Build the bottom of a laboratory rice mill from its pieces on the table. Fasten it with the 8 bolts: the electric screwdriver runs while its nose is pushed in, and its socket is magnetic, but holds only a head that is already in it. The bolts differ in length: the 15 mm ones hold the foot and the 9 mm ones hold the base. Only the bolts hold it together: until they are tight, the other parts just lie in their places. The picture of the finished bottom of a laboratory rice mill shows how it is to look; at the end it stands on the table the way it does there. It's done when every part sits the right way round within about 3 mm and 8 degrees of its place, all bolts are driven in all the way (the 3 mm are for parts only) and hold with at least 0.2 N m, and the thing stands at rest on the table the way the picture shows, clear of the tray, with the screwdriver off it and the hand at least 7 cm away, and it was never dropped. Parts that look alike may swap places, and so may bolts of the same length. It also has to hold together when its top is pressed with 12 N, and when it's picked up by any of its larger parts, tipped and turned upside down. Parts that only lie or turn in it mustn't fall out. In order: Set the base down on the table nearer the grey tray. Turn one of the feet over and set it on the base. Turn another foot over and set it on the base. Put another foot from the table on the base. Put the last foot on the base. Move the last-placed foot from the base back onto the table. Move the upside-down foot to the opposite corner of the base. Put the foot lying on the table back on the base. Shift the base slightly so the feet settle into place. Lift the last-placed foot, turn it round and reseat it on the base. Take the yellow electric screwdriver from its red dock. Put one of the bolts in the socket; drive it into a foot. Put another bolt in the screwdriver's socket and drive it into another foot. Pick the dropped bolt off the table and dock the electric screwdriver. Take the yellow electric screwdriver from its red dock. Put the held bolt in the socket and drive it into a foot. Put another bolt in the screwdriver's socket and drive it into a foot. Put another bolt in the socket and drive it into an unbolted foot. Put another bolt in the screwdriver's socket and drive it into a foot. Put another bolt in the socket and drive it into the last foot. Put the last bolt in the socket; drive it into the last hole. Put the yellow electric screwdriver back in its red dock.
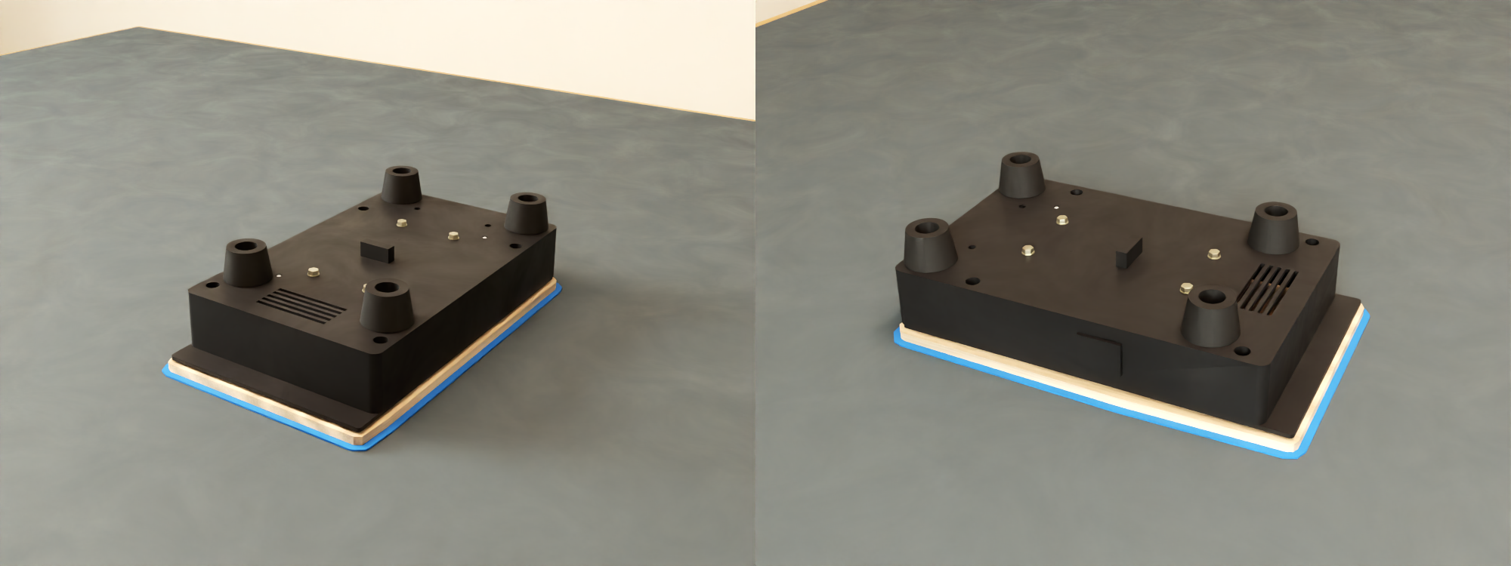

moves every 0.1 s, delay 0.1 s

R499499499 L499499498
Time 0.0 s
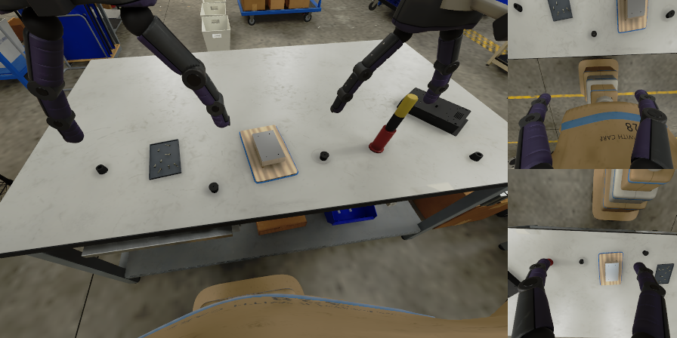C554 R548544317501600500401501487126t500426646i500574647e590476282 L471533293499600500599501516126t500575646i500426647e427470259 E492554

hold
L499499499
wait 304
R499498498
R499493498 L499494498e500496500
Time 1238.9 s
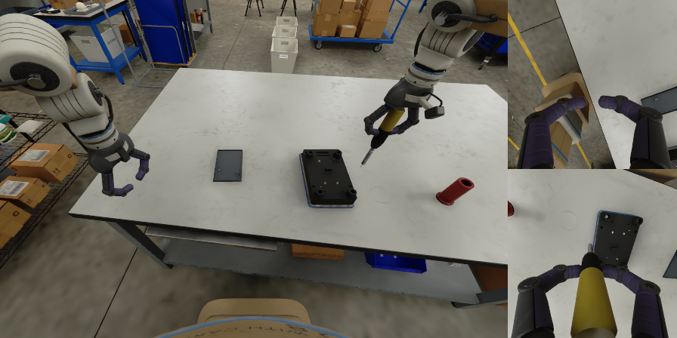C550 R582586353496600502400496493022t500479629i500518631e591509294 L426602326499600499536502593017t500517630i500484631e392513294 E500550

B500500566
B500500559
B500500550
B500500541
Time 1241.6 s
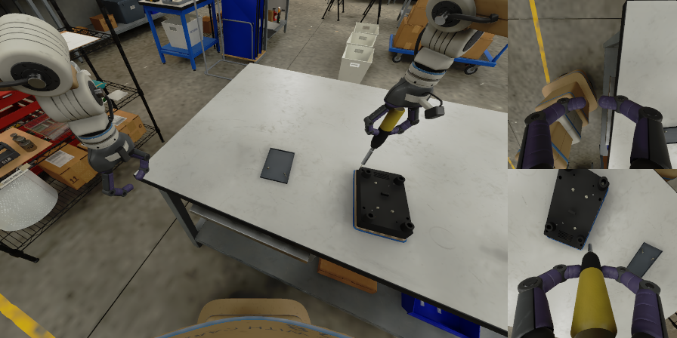C550 R582586353496600502400496493022t500479629i500518631e590509297 L426602327499600499536502593017t500517630i500484631e390513292 E500550

hold
hold
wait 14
Rt500519489
hold
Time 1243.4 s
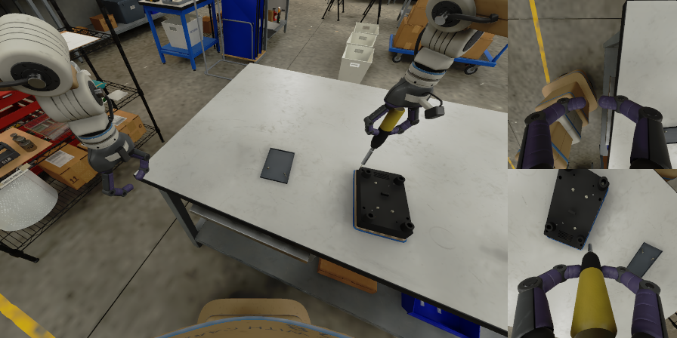C550 R582586353496600502400496493022t500479629i500518631e590509297 L426602327499600499536502593017t500517630i500484631e390513292 E500550

hold
hold
hold
hold
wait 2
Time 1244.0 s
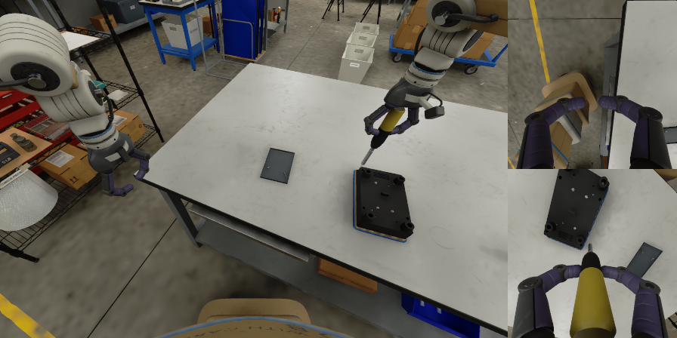C550 R582586353496600502400496493022t500479629i500518631e590509297 L426602327499600499536502593017t500517630i500484631e390513292 E500550

hold
hold
hold
hold
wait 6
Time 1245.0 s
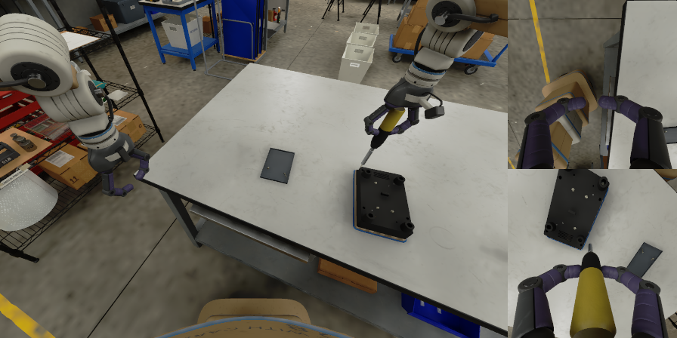C550 R582586353496600502400496493022t500479629i500518631e590509297 L426602327499600499536502593017t500517630i500484631e390513292 E500550

hold
hold
hold
hold
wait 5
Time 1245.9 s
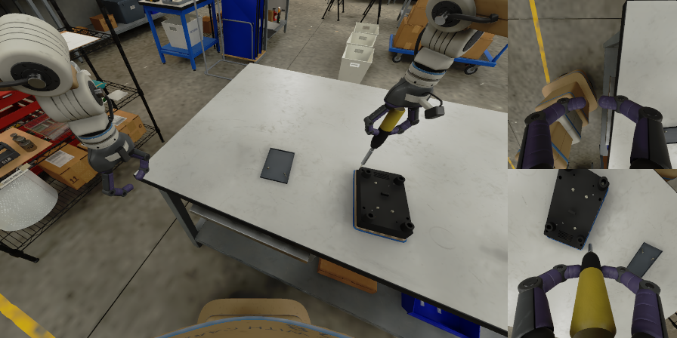C550 R582586353496600502400496493022t500479629i500518631e590509297 L426602327499600499536502593017t500517630i500484631e390513292 E500550

hold
hold
hold
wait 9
R501498497
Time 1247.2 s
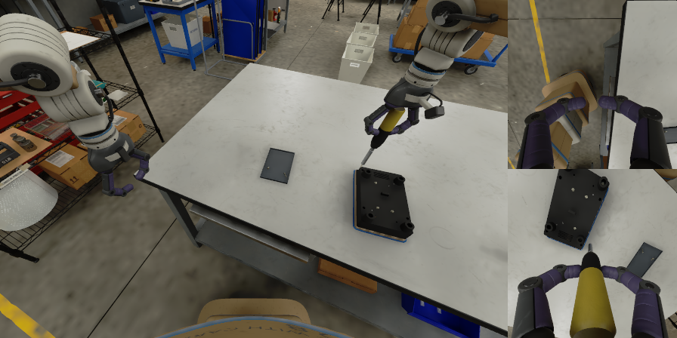C550 R582586353496600502400496493022t500479629i500518631e590509297 L426602327499600499536502593017t500517630i500484631e390513292 E500550

R505500497
R510502496500499500500
R515505496
R516508496
